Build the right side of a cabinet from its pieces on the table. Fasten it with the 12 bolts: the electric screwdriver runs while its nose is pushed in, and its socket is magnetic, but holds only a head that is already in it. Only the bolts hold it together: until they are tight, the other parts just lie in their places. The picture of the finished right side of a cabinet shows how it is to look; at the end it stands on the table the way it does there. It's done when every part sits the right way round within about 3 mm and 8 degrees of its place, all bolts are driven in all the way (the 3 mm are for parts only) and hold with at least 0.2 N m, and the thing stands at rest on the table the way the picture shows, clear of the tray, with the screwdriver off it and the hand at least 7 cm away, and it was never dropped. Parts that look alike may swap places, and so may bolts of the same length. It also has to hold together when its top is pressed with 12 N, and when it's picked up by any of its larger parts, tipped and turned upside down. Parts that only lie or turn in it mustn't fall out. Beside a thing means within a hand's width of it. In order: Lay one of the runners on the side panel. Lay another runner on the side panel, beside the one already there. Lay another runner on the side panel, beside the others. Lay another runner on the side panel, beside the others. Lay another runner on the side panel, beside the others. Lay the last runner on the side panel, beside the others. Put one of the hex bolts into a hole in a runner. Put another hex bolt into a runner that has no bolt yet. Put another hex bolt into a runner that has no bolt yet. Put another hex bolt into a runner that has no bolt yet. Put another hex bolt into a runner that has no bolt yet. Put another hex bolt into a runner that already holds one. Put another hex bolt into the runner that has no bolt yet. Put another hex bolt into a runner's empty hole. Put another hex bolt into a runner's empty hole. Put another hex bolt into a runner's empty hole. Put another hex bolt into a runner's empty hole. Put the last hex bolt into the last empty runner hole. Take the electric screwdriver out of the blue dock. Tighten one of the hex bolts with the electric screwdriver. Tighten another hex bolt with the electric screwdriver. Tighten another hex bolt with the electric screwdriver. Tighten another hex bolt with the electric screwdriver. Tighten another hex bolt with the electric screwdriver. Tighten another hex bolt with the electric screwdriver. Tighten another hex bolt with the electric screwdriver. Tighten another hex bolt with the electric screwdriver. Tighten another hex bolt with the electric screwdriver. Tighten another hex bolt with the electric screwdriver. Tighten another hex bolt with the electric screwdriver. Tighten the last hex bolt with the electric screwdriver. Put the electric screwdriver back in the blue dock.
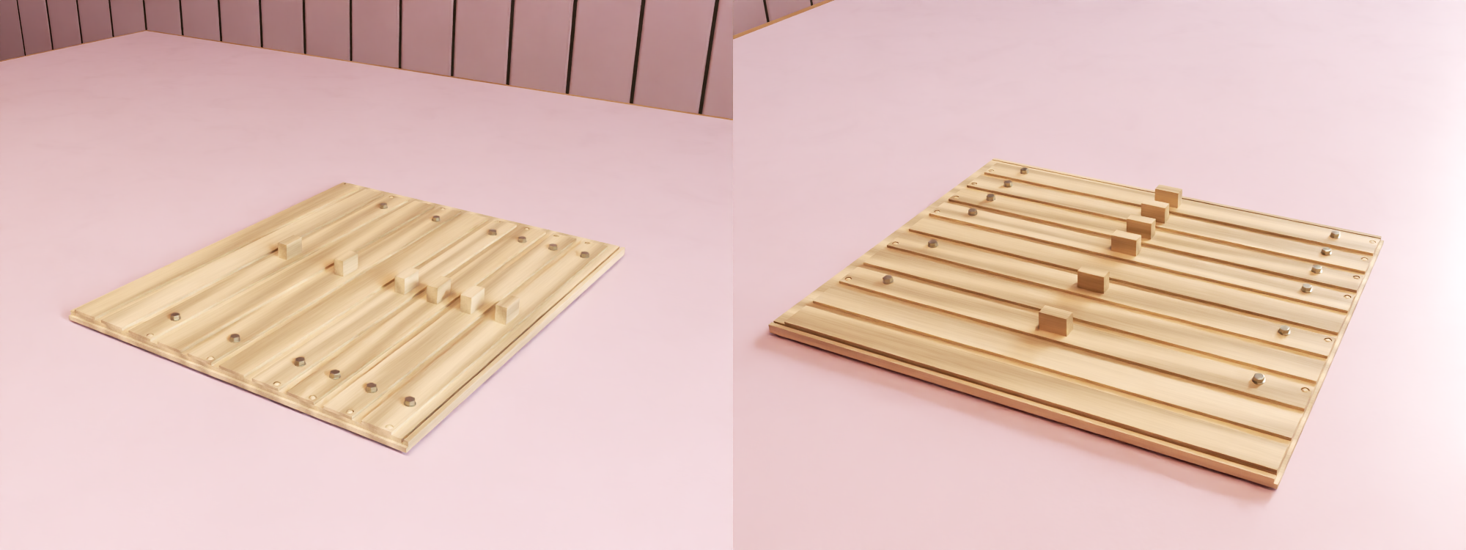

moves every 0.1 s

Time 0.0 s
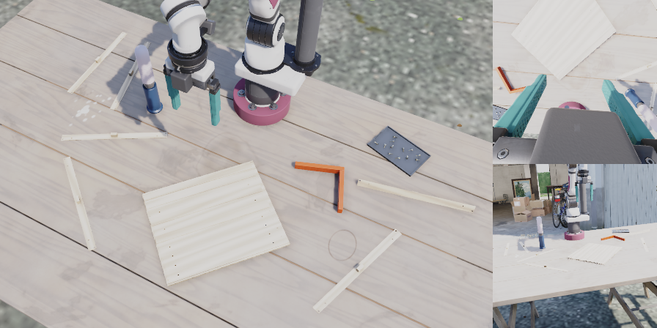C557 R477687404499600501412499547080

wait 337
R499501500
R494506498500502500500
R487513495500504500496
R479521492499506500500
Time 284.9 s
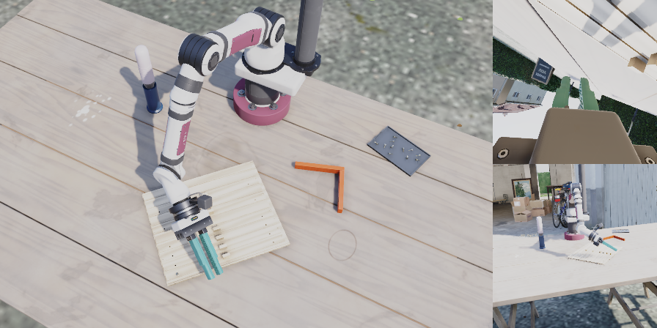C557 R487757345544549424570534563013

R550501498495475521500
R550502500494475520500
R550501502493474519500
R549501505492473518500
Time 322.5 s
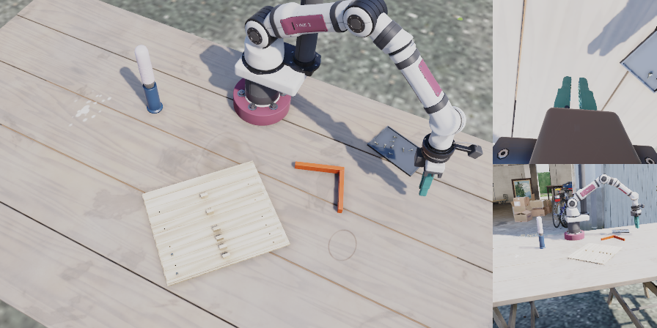C557 R613758401509599492524506597010

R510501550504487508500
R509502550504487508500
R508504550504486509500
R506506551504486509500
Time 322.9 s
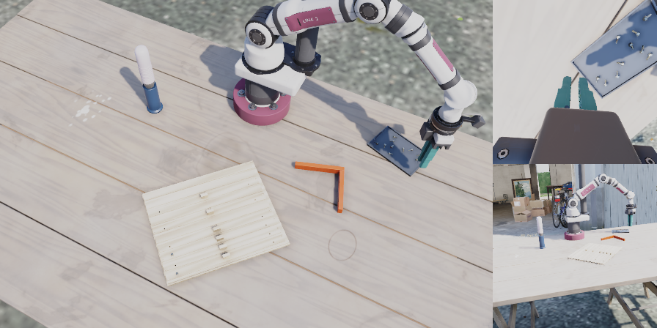C557 R618760425496600496501504600010

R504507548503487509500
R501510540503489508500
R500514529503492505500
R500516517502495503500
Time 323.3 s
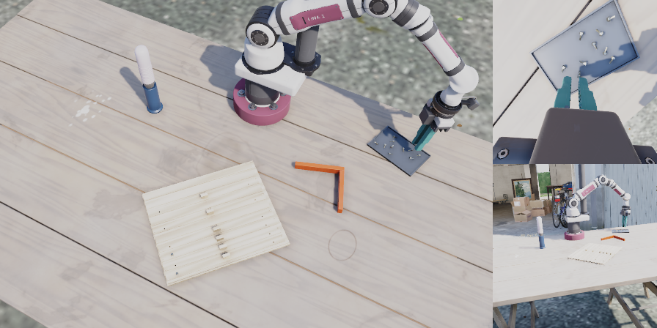C557 R619765440486599497486501599010

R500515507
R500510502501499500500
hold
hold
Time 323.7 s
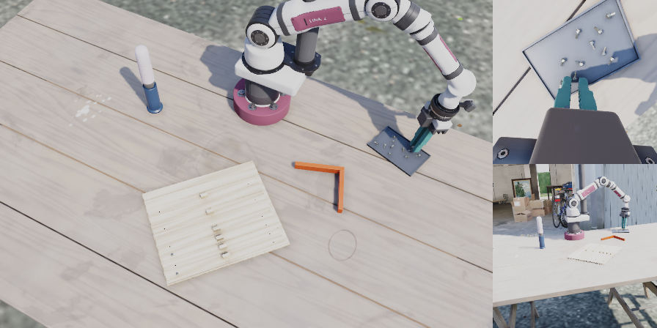C557 R619768441486599498484500599010

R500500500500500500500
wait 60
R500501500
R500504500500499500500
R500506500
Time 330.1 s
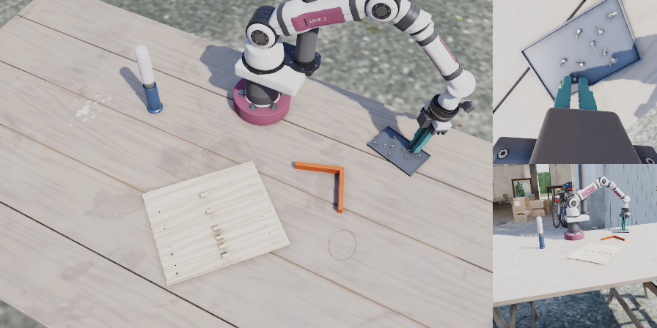C557 R619769441486599498484500599010

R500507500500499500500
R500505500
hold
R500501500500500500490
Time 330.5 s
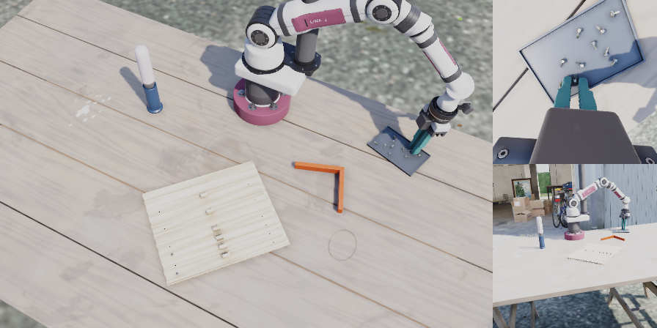C557 R619771441486599498483500599010

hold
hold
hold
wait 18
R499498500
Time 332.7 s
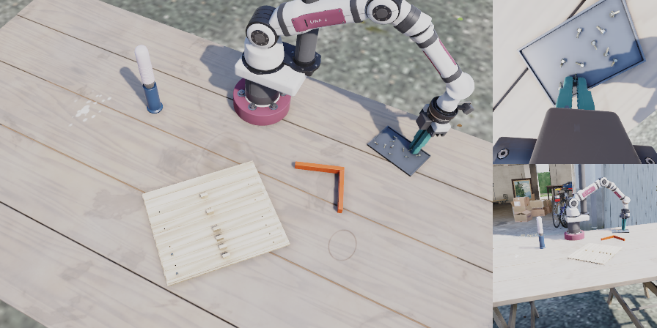C557 R619771441486599498483500599006

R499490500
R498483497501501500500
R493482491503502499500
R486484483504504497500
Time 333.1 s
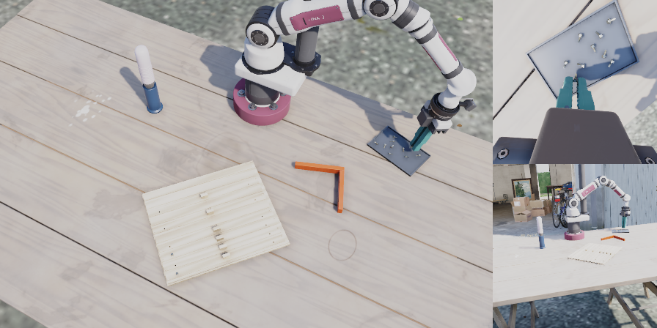C557 R617765440487599500484498599006

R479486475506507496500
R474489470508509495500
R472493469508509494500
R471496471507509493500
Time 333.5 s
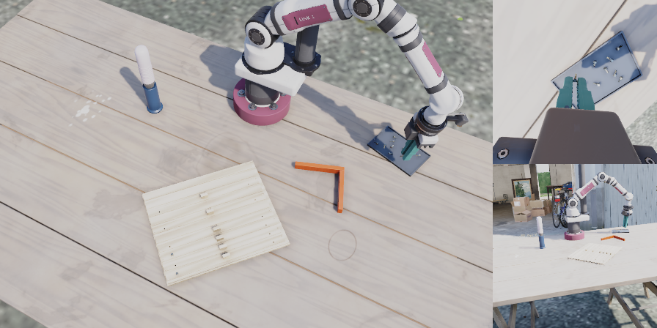C557 R606760427497599512496488599006

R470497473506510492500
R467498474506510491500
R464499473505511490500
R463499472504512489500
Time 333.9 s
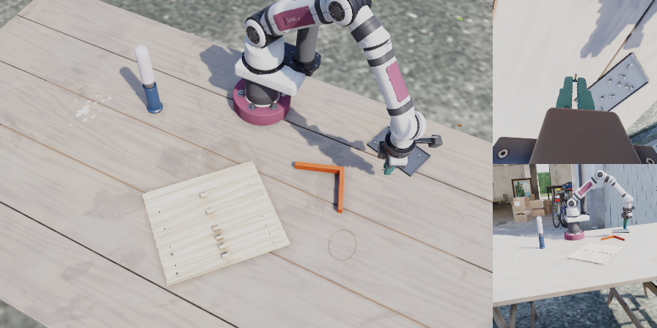C557 R594759417511597520507479598006

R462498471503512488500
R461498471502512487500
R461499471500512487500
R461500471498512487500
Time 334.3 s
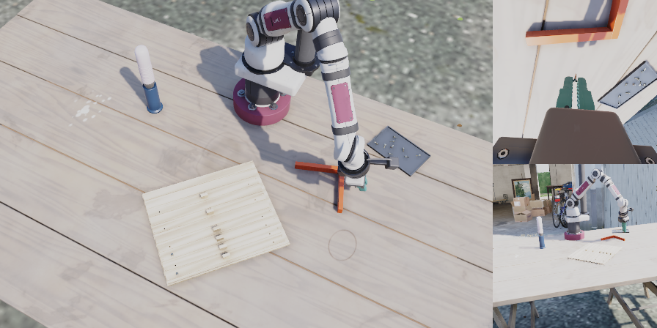C557 R574758403538591519522472593006

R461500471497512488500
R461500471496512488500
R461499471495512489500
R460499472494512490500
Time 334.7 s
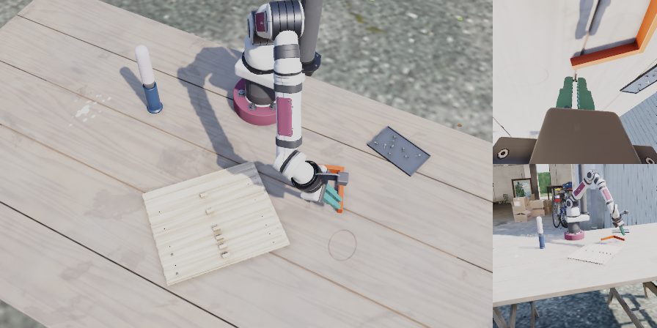C557 R556758390557582506533471590006

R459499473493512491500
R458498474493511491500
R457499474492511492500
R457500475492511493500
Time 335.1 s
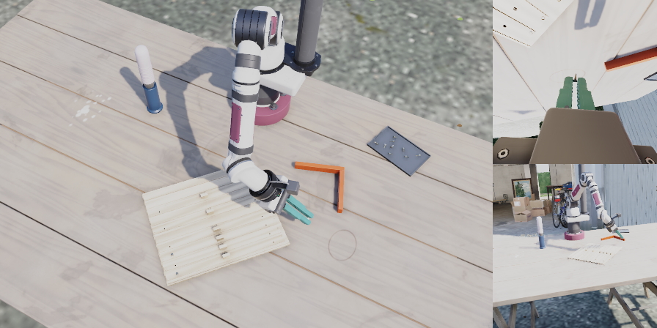C557 R537757379568572486544475586006

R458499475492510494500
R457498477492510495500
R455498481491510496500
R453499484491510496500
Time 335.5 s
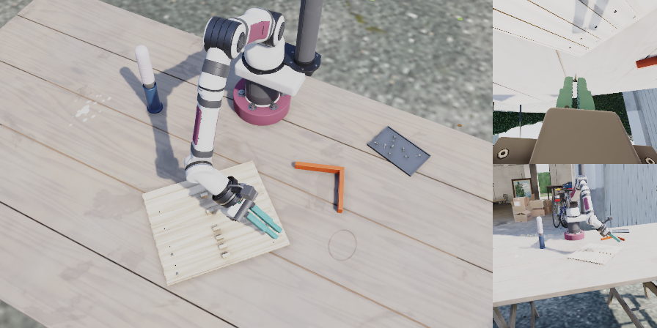C557 R520756370570565470554480582006

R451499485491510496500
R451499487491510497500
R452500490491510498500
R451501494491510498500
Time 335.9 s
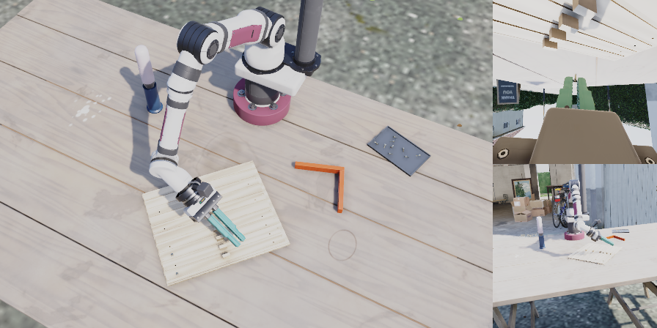C557 R496756364567554449566489574006

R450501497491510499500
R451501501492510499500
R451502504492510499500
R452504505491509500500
